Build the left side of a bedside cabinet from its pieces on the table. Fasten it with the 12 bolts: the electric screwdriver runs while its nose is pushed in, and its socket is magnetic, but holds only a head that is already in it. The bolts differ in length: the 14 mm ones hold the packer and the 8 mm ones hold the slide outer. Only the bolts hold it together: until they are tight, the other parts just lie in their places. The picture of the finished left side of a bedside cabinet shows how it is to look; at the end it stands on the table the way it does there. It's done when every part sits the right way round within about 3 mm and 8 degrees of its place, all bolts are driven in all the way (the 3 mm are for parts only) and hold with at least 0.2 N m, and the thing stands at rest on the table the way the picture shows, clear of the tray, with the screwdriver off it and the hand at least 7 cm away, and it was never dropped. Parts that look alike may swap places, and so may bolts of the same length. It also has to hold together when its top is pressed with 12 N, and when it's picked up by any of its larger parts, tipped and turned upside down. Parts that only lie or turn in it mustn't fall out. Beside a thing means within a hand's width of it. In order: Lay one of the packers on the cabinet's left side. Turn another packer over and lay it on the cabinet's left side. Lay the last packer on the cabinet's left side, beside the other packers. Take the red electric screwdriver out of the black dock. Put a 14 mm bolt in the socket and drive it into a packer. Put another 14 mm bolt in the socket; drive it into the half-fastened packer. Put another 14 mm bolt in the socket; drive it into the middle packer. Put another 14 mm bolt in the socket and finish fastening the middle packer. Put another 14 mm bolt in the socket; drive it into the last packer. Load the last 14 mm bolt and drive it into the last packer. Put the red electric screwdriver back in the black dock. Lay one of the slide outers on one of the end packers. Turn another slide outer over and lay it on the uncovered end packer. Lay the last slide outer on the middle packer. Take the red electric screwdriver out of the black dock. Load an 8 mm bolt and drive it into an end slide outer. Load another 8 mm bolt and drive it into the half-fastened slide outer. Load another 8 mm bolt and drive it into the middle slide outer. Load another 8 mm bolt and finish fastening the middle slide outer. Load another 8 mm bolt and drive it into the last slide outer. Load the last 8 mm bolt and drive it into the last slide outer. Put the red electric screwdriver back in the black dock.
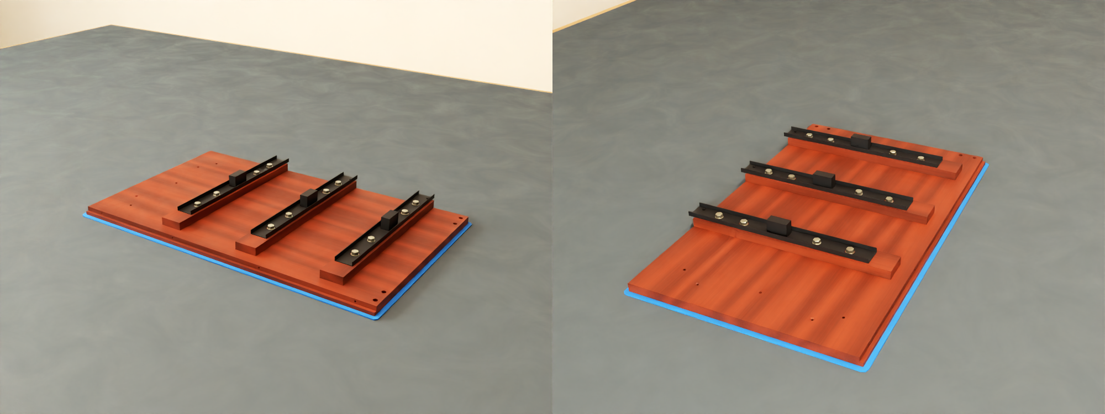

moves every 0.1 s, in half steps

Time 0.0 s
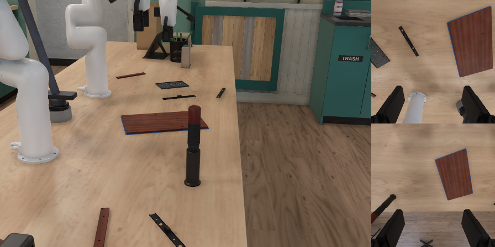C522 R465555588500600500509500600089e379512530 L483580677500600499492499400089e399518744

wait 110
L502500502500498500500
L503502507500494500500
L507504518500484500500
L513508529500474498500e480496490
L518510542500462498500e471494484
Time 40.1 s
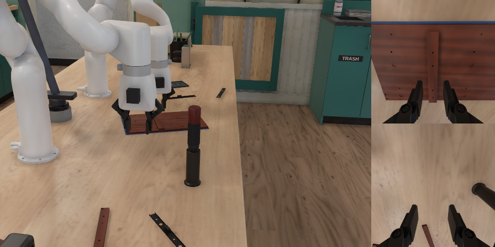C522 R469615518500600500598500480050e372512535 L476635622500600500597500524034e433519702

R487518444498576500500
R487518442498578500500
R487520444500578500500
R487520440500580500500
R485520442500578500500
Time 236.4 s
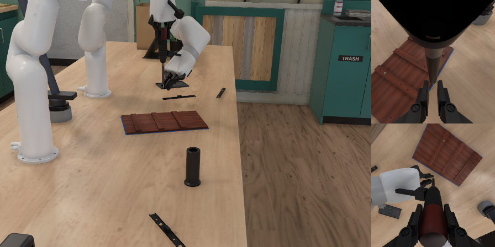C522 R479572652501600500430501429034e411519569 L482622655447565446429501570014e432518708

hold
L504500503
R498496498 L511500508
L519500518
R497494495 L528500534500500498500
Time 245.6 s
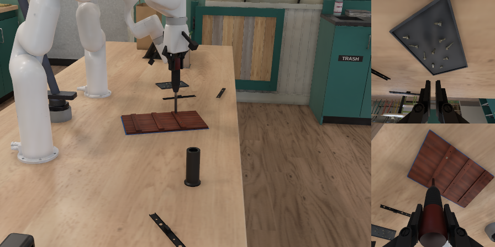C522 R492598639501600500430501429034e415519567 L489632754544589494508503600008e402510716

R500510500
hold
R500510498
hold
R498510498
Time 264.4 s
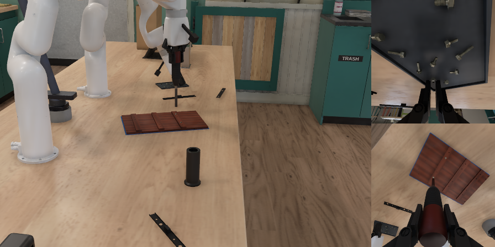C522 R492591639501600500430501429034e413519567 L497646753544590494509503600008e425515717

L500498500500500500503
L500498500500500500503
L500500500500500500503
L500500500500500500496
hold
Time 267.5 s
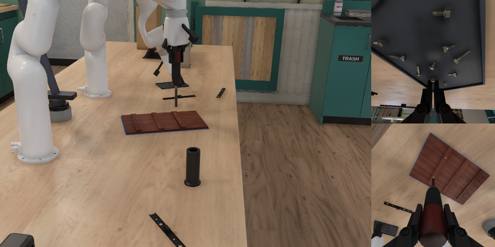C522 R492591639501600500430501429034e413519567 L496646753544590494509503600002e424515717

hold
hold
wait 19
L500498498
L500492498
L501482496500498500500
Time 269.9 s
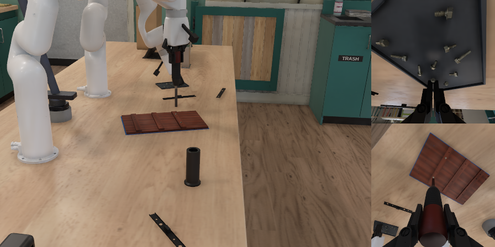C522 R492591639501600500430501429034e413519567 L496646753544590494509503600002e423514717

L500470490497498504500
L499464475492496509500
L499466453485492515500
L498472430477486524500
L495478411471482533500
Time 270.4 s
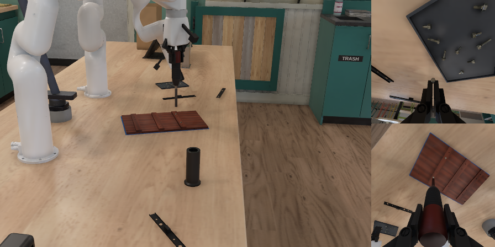C522 R492591639501600500430501429034e413519567 L496638743535593487502513599002e412511716

L491482400470480539500
L489482394471480543500
L489478394473480545500
L490476398474480546500
R498494500 L491476394476478546500
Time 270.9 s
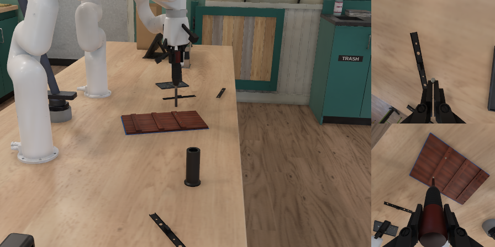C522 R492591639501600500430501429034e413519567 L493633717504595468475532591002e410511714

R491488502 L493478393478478549500
R481476504 L493482391480480551500
R466460507 L495482393482482549500
R455444509502500502500 L496482389483482552500
R444430513 L497478391487484553500
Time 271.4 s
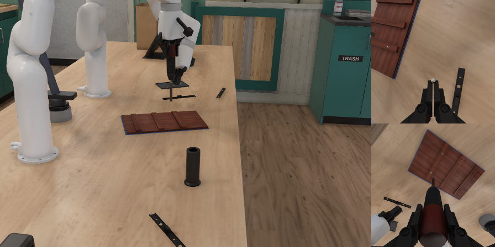C522 R486584641501600501430501429034e409517565 L491628690473583452446528579002e422514711

R440430513 L495476393489486553500e567528489
R442436513 L494474397492486551500
R457446512 L491478400492488549500
R476464516 L485484411494492540500
R493480523502500502500 L478490424494494527500
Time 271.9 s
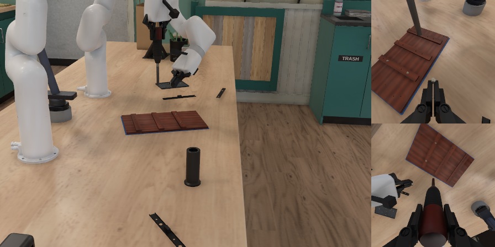C522 R474570644501600501430501429034e403514564 L488623665446563444430504572002e437521707

R509498524 L475494444497496514500
R518506522 L473500460499498506500
R517506518 L479500473
R510502512 L487500485
hold
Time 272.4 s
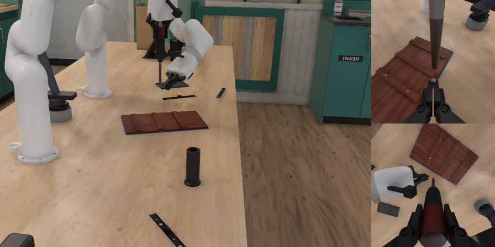C522 R477570649499600502430501429034e408517567 L483622655443559442429500570002e436520705

R502498500
hold
hold
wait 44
R504498503
R507496505
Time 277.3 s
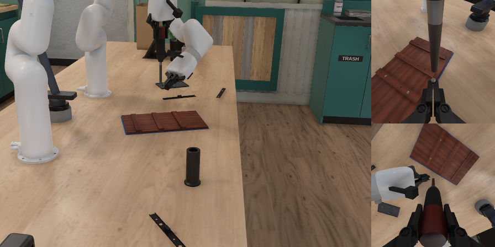C522 R477570649500600502430501429034e408517568 L483622655443559442429500570002e436520705

R513498509
R514498511
R511500508
R507500505
R504500503
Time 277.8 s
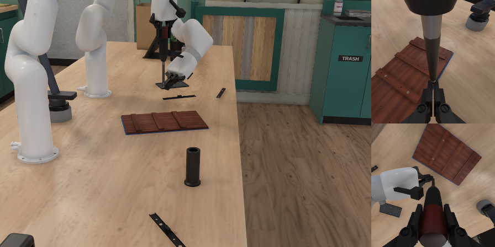C522 R480570651500600502430501429034e411519570 L483622655443559442429500570002e436520705

R502502500
hold
R500500500
hold
hold
L500498500
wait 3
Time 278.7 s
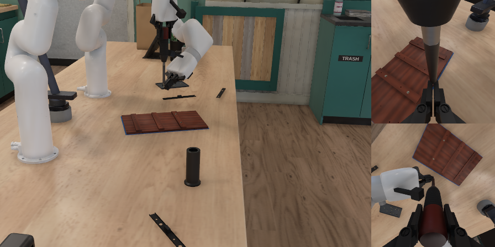C522 R480571651500600502430501429034e411519570 L483622655443559442429500570002e436520705

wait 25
R500500500500496500500
R500500500500470500500
R502500500500440498500
R502500500500424500500
R502500500500428500500
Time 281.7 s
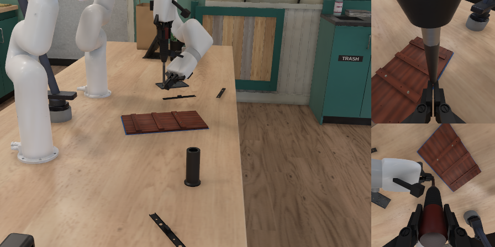C522 R480571651499600502458501409034e412519570 L483622655443559442429501570002e435520705

R500498502500454498500
hold
R500498500500498500500
hold
hold
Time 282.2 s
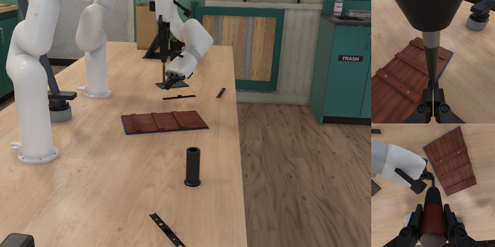C522 R480571651499600502478501403034e412519570 L483622655443559442429500570001e436520705

hold
hold
hold
hold
hold
hold
hold
hold
hold
hold
hold
hold
hold
hold
hold
hold
hold
hold
hold
hold
hold
hold
hold
hold
hold
hold
hold
R500496500
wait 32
L500502500500500500514
L500502500500500500508
hold
hold
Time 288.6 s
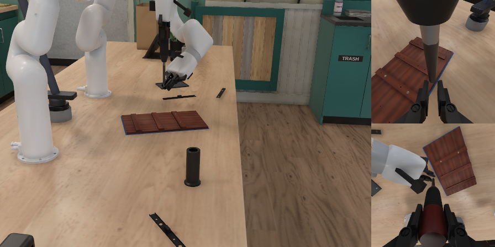C522 R480571651499600501478501403034e412519570 L483622655443558442429500570014e436520705

hold
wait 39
L505500505
R498498498 L512500513
R496498497 L523500527502498500500
R497496495 L531500541504498499497
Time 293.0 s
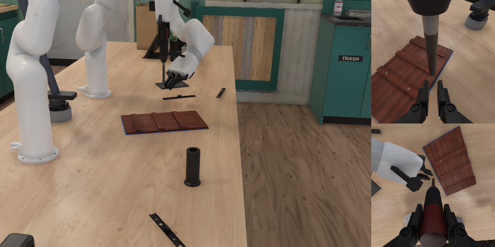C522 R480571651499600501478501403034e412519570 L485622657443559442429500570014e437521706

R495494495 L528504563513498496500
R493494493 L519506577524496493500
R494494491 L506508591539494487500
R495498485 L494510603551490482500
R496506469 L485514607557488479500
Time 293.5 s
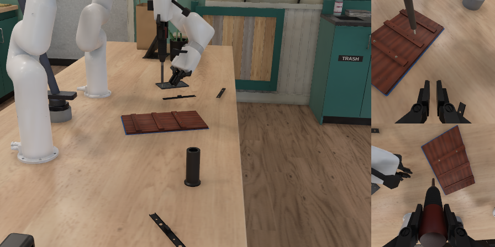C522 R479571649499600502478501403034e410518568 L489624678452576457425489565011e430517708

R498516451 L482516611558486477500
R500524431 L483516613558484473500
R498532418 L485516617557484471500
R502536411 L485516613555484468500
R502538407 L485514617554482466500
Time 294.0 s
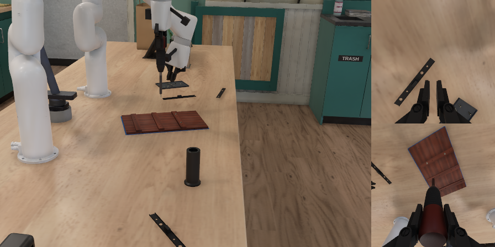C522 R478578631499600502478501402034e400513559 L485628708475597495413480544011e410511712

R502536411 L483510613552482464500
R498536416 L482510611551480461500
R500538431 L482510600545482460500
R500536449 L484510589538486463500
R500526471 L486508569530490471500
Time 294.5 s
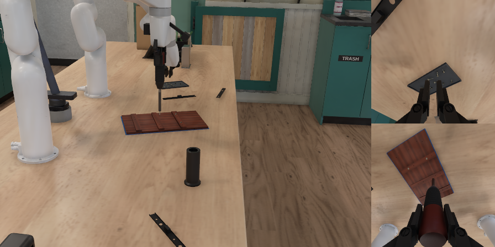C522 R478588612499600502478501403034e391511553 L481631735504595532403496524011e395510713

R500516488 L491506543520494482500
R500508498 L495502524510498490500
hold
L500500502
hold
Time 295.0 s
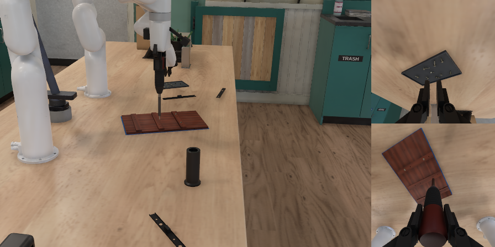C522 R478591610499600501478501403034e390511552 L480632741512591540402503521011e393510713

hold
hold
hold
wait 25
R500504500
R500508502
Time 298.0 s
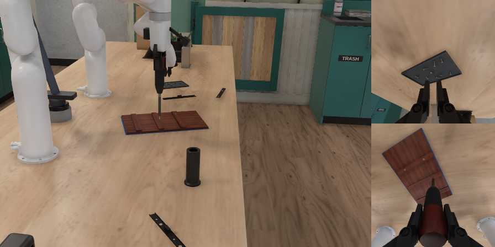C522 R479591611499600502478501403034e390511552 L480632741512591541402503521011e393510713

R498512502
R500510502
R500508502
R500508500
R500508502
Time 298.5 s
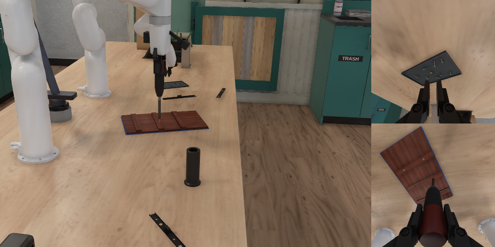C522 R478594611499600501478501403034e391511553 L480632741512591541402503521011e393510713

R500508502
R500508502
R500506500
R500506498
R500498500
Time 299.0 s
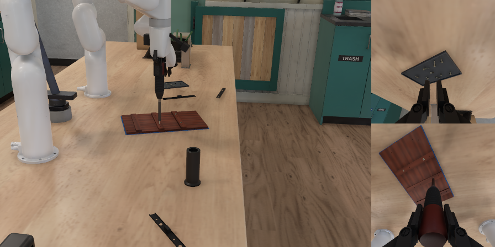C522 R478596611499600502478501403034e392511553 L480632741512591541402503521011e393510713

hold
hold
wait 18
R500498498
hold
R501498496
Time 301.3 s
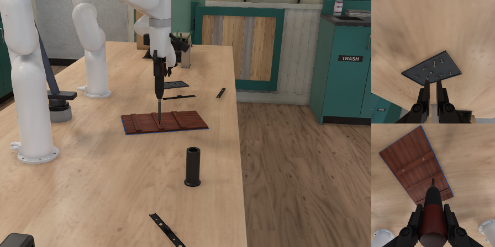C522 R478596611499600501478501403034e392511553 L480632741511591541402503521011e393510713

hold
hold
R500498502
hold
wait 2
R500500500
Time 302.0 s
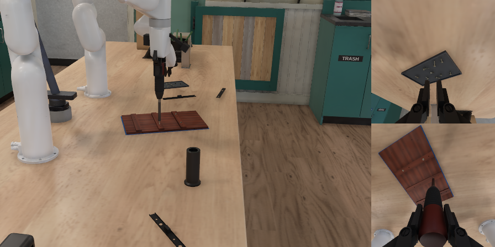C522 R478596611499600501478501403034e392511553 L480632741511591541402503521011e393510713

hold
R500502500
R500502500
R500504500
R500504500
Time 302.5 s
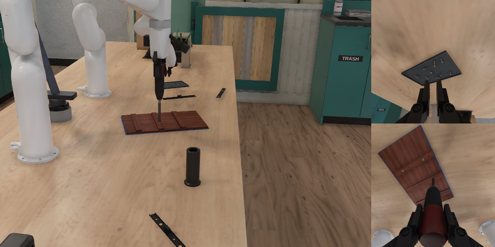C522 R478597611499600501478501403034e392511553 L480632741511591541402503521011e393510713

R500504498
hold
R498502500
hold
hold
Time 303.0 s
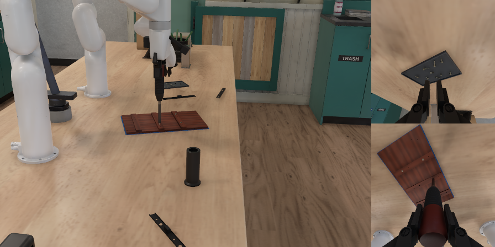C522 R478598611499600502478501403034e392511553 L480632741512591541402503521011e393510713

R500500500
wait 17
R500502500
R500506500
R500508500
R500510500
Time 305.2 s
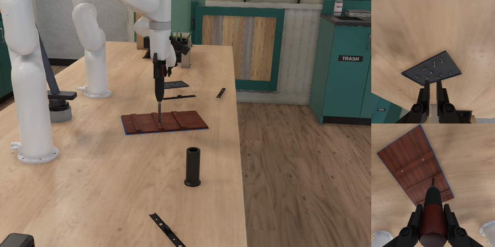C522 R478598611499600501478501403034e392511553 L480632741512591541402503521011e393510713

hold
R498508500
R498508500
R498510500
hold
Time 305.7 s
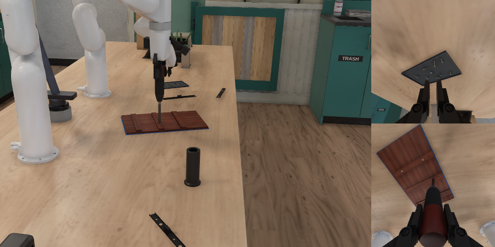C522 R478599611499600501478501403034e392511553 L480632741512591541402503521011e393510713

hold
R498510498
hold
hold
R500510500
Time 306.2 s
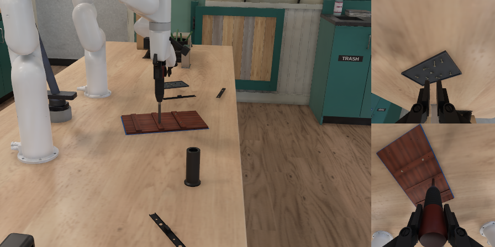C522 R478599611499600502478501403034e392511553 L480632741512591541402503521011e393510713

hold
hold
R498510500
hold
hold
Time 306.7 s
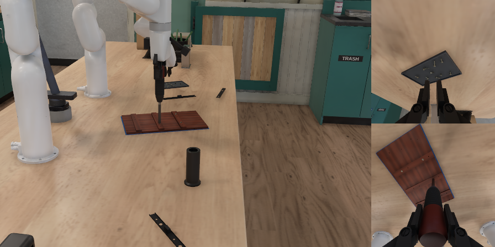C522 R478599611499600501478501403034e393511553 L480632741512591541402503521011e393510713

hold
R498510498
hold
hold
R498510500
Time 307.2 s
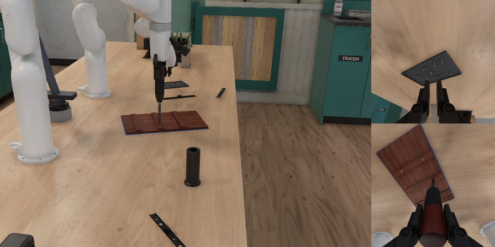C522 R478599611499600501478501403034e393511553 L480632741512591541402503521011e393510713

hold
hold
hold
hold
R498510498
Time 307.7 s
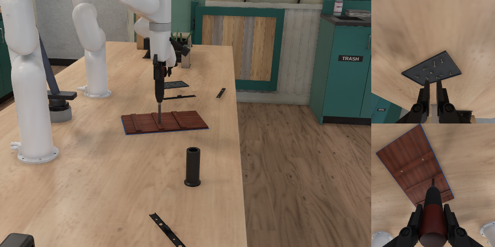C522 R478600611499600501478501403034e393511553 L480632741512591541402503521011e393510713

hold
hold
R498510500
hold
hold
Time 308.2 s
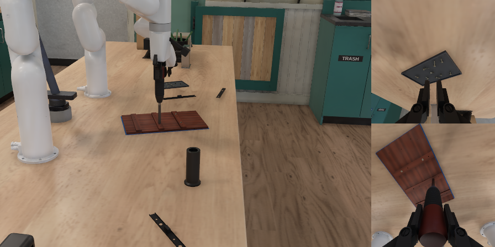C522 R478600611499600501478501403034e393511553 L480632741512591541402503521011e393510713

hold
hold
R498510498
hold
hold
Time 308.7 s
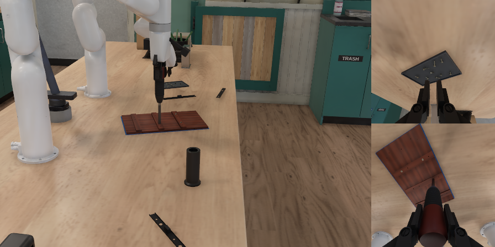C522 R478600611499600502478501403034e393511553 L480632741512591541402503521011e393510713

R498510500
hold
hold
hold
hold
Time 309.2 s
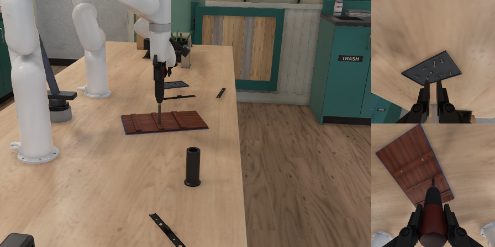C522 R478600611499600501478501403034e393511553 L480632741512591541402503521011e393510713

hold
hold
R498510498
hold
hold
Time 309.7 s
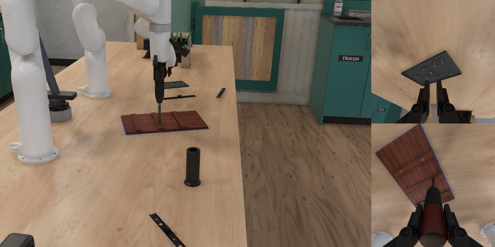C522 R478600611499600502478501403034e393511553 L480632741512591541402503521011e393510713

hold
R498510500
hold
hold
hold
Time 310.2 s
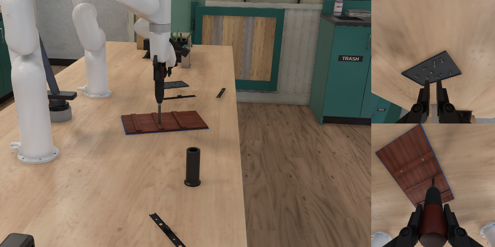C522 R478600611499600501478501402034e393511553 L480632741512591541402503521011e393510713

hold
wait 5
R500504498
R500474498
R502440498
R500442500
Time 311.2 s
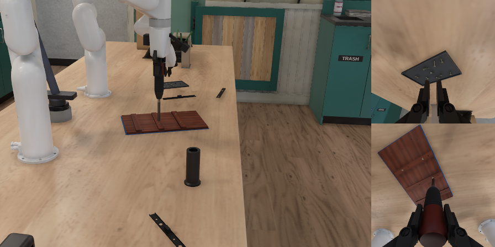C522 R478594611499600501478501403034e391511553 L480632741512591541402503521011e393510713

R504464503
hold
R502496500
hold
hold
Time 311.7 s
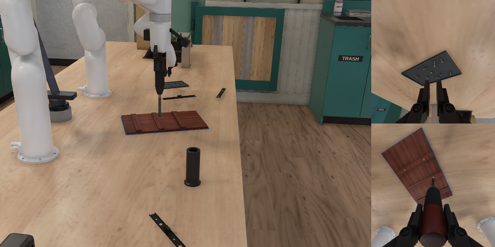C522 R479592611499600501478501403034e391511553 L480632741511591541402503521011e393510713

hold
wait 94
L500504502
L501510504
L502520511
L503528517
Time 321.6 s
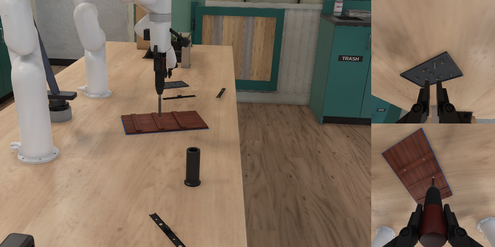C522 R479592611499600501478501403034e391511553 L480634743511591541402503521011e396510713

L500536522
L501542525
L502540521
L501534516
L502526511
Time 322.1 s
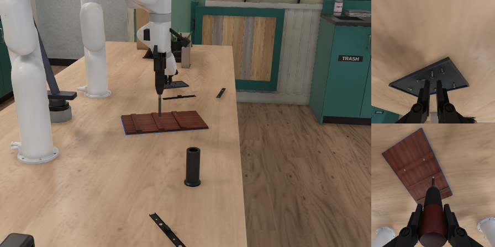C522 R479592611499600501478501403034e391511553 L480644748511591541402503521011e409511716

L501518504
L500512500
L500508500
L502504500
hold
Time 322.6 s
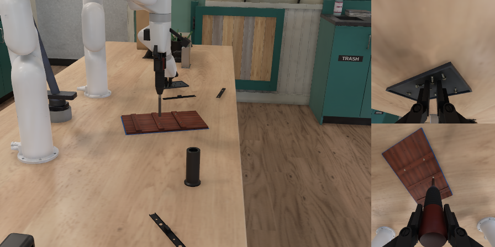C522 R479592611499600501478501403034e391511553 L480646748511591541402503521011e413512717

hold
hold
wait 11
L502502502500500498496
hold
hold
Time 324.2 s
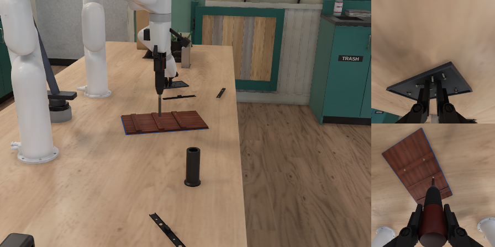C522 R479592611499600501478501403034e391511553 L480646748512591541402503521008e413512717

hold
hold
hold
L500500500500500500497
hold
